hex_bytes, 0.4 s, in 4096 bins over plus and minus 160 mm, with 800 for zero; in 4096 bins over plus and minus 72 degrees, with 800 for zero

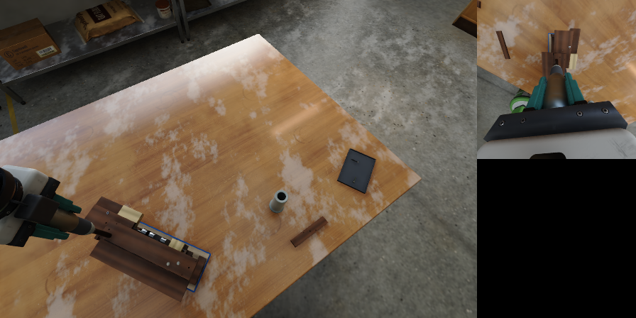R -305 389 85, -1 100 0, 15 0 99, 34. Base. Head -8 62. Camera 709, 0 88 47, 100 0 0

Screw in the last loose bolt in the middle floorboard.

7FA801819800800800FF1800800800800800
